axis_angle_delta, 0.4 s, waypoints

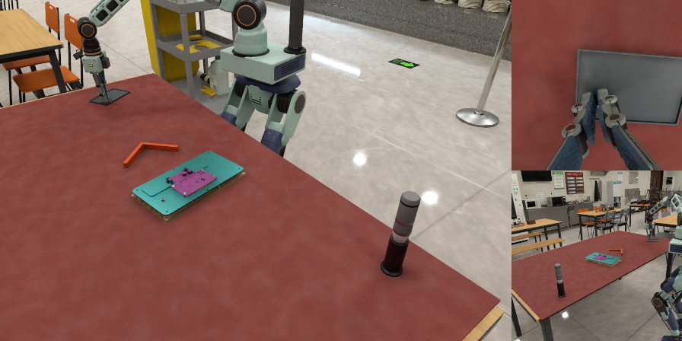R 448 -448 24, -3 -3 -100, -80 -60 4, 6. Base. Camera 1185 1017 671, -63 -54 -56, -65 76 -1

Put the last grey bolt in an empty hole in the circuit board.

position: -0.1 0.1 0.8; rotation: 0.03 0.02 -1.00 7.3; gripper: 0.0
